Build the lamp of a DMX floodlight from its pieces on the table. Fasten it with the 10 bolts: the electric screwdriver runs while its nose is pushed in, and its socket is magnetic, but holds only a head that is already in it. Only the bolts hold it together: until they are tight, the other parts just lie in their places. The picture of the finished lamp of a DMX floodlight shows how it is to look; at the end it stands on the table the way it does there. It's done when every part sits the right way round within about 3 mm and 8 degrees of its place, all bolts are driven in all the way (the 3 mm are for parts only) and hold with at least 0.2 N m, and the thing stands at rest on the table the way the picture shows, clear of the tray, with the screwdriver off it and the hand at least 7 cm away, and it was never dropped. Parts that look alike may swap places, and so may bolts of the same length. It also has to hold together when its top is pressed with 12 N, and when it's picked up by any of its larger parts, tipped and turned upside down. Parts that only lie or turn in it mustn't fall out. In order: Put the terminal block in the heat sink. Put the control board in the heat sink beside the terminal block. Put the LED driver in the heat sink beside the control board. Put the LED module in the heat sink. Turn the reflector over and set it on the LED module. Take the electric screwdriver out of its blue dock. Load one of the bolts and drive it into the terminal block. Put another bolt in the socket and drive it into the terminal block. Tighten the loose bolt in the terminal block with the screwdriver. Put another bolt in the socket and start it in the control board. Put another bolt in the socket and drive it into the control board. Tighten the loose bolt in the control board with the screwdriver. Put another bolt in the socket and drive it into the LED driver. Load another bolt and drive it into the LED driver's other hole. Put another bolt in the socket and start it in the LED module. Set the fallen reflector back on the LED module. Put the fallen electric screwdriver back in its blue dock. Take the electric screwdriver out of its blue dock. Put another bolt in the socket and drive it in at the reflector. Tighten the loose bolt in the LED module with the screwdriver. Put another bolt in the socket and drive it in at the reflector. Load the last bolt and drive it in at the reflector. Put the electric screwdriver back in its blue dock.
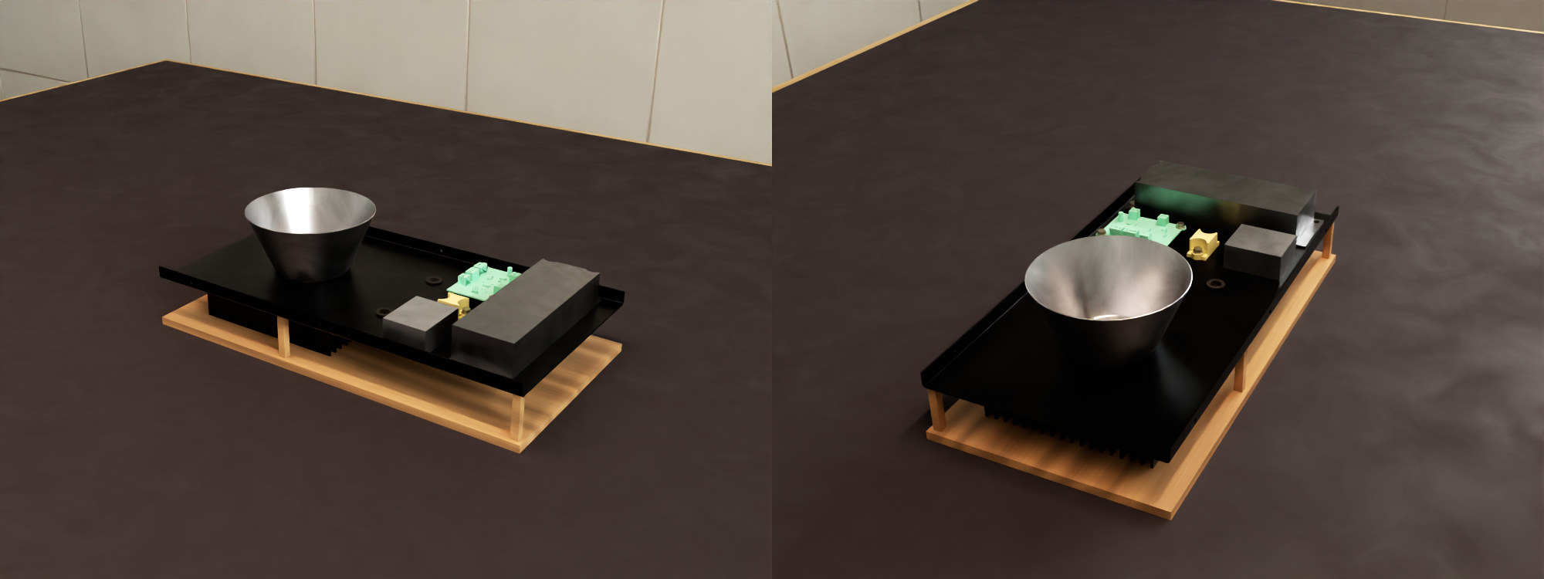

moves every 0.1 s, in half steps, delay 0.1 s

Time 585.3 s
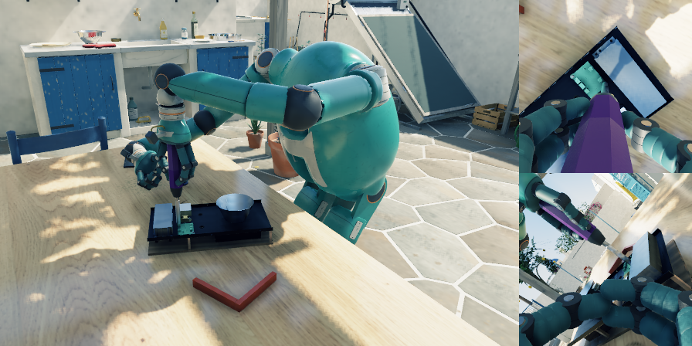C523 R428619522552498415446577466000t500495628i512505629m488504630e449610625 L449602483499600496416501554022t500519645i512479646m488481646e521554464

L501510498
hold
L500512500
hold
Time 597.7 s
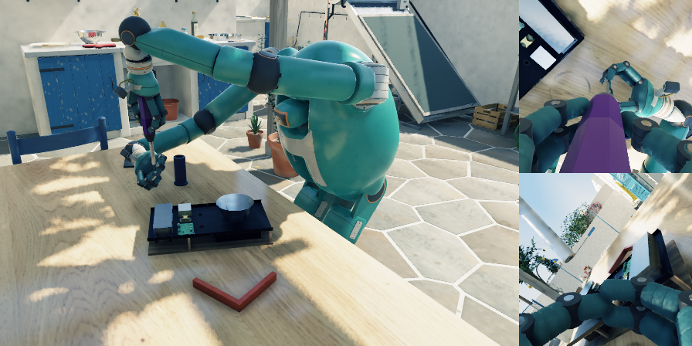C523 R428619521552498415446577466000t500495628i512505629m488504630e449609625 L428577511497597525416484552023t500519645i512479646m488481646e501540490

Lm500511496
hold
hold
Li500515495
Lt500485494
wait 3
L502498501499504502500
L502500501501510503500
L503502502499518504500
L503502502499526509500
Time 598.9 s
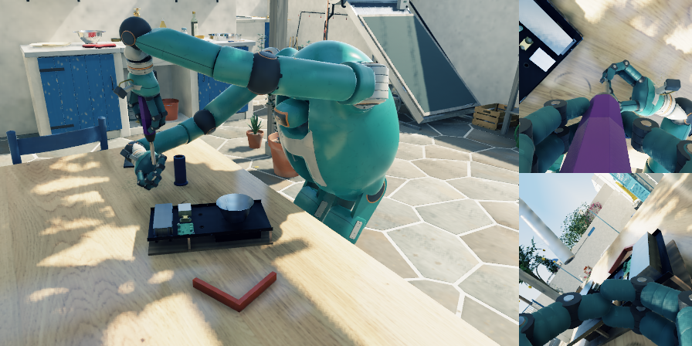C523 R428619521552498415446577466000t500495628i512505629m488504630e449609625 L428577511497597525418483555023t500519645i512479646m488481646e501540489

L505504503498534511500
L505506503500540512500
L505506503500538512500
L505504503498534511500
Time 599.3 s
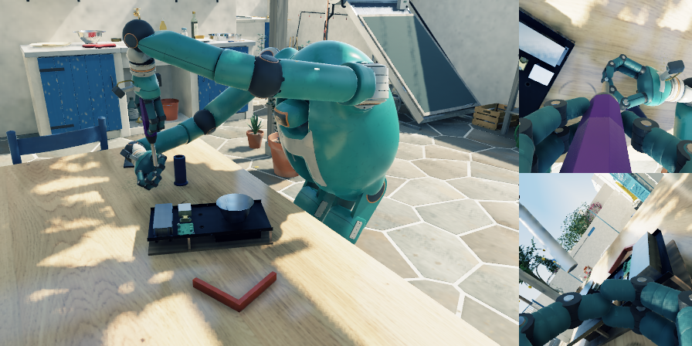C523 R428619521552498415446577466000t500495628i512505629m488504630e449609625 L429579512496597525438478575023t500519645i512479646m488481646e502542487

L503502502497524508500
L502500501499514504500
L502498501501506503500
L502498501500502500500
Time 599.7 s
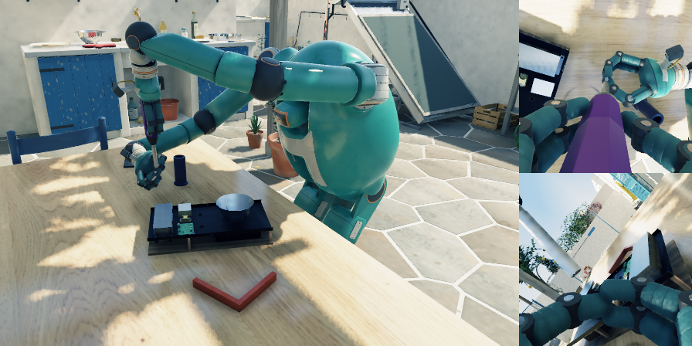C523 R428619521552498415446577466000t500495628i512505629m488504630e449609625 L429580512495597525451476584023t500519645i512479646m488481646e503543485

L500498500
hold
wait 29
L500500500
L496508499
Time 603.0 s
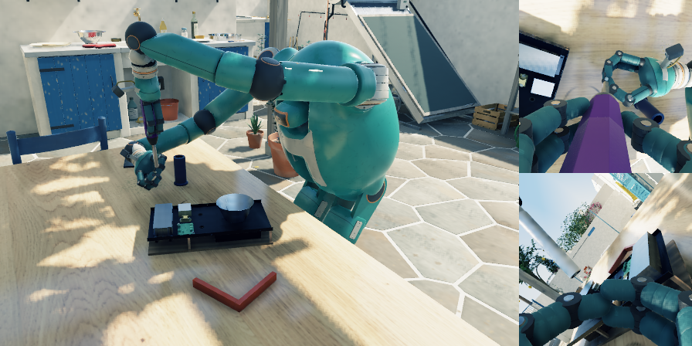C523 R428619521552498415446577466000t500495628i512505629m488504630e449609625 L429580512495597525452476584023t500519645i512479646m488481646e503543486

L492514497
L494516498
L496514502
L498508503
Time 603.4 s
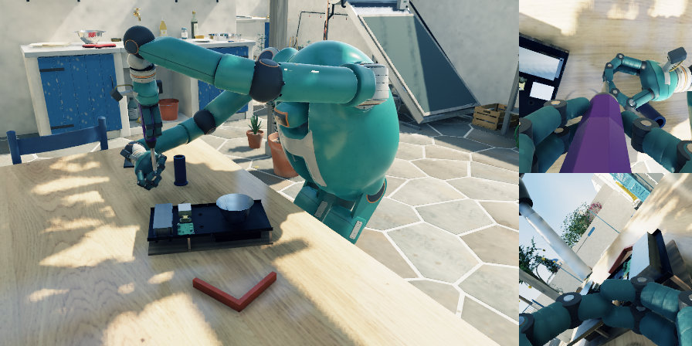C523 R428619521552498415446577466000t500495628i512505629m488504630e449609625 L428582512495597525452476584023t500519645i512479646m488481646e503544486

L499504502
hold
Rm500498499 L502500501
hold
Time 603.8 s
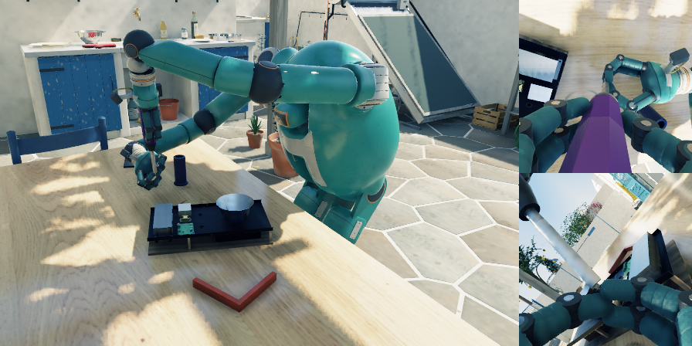C523 R428619521552498415446577466000t500495628i512505629m488504630e449609625 L428584512495597525452476584023t500519645i512479646m488481646e502545486

hold
L501498503
R500498500503500499500
R502498501509500501500 L501500503
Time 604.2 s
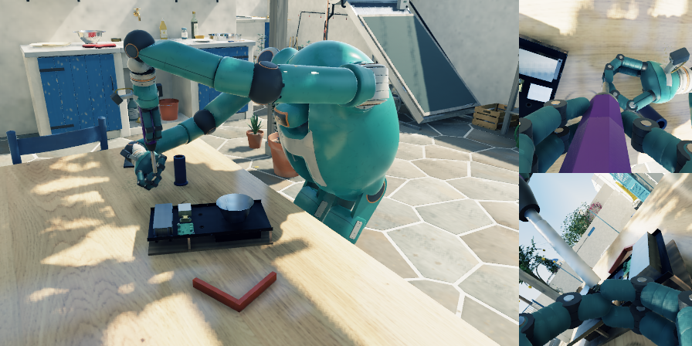C523 R428619521552498415446577466000t500495628i512505629m488504630e449609625 L428584513495597525452476584023t500519645i512479646m488481646e502545486

R501498503515500503500
R499498504521500501500
R501496503525500502500m500498500
R501498503527500503500 L500498500
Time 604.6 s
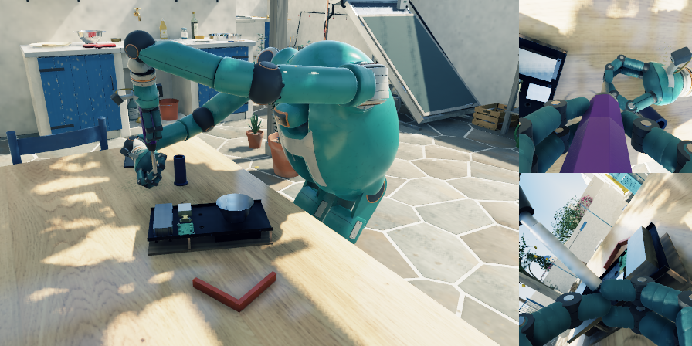C523 R428619522552507415446580473000t500495628i512505630m488504630e447607627 L428584513495597525452476584023t500519645i512479646m488481646e502545486

R501498503522500503500 L500496500
R499498502513500502500 L501490498
L501484496
L502480494
